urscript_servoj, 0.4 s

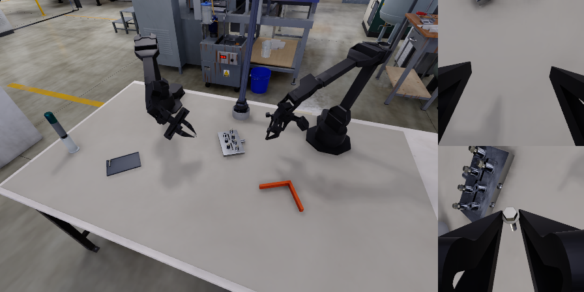R joints 31 15 103 50 64 -48, 350 -130 112, -26 65 -72, 73 -35 -58, 13. L joints 50 -10 125 14 51 -47, 238 192 113, 1 -32 -95, -100 0 -1, 66. Camera 967 231 738, -66 -25 -71, -34 94 -2
servoj([0.5459, 0.2704, 1.7989, 0.8743, 1.1129, -0.8448]) # right
rq_move(203) # right
servoj([0.8798, -0.1793, 2.1875, 0.2524, 0.8935, -0.8239]) # left
rq_move(0) # left

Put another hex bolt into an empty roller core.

servoj([0.6055, 0.3121, 1.7528, 0.8964, 1.1458, -1.0576]) # right
rq_move(221) # right
